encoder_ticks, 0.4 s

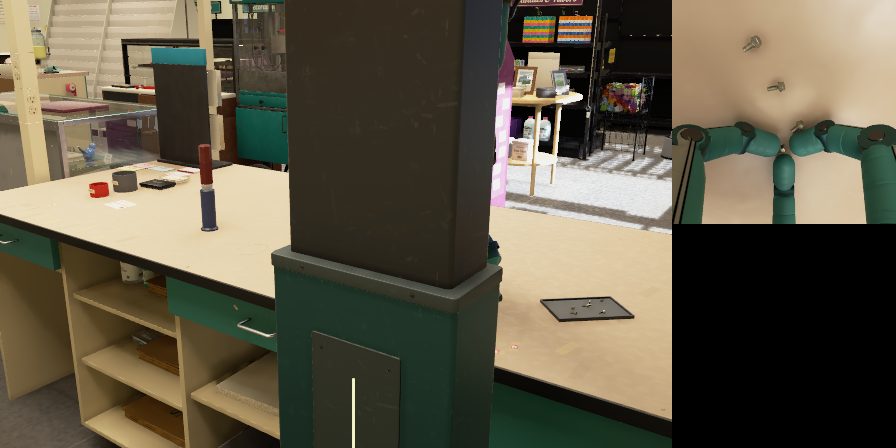R joints -29 31 42 -26 -103 -40, 444 146 -4, 0 0 -100, 35 94 0, 11, tips 0 -13 135, 12 7 135, -12 7 135. Torso joints 740. Base. Camera -713 -377 543, 77 57 -28, 60 -80 -1
1721,2396,2526,1754,871,1593,11,0,-13,135,12,7,135,-12,7,135,740,0,0,2048

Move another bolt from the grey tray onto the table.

1751,2344,2684,1688,830,1440,13,0,-14,136,13,7,136,-13,7,136,740,0,0,2048
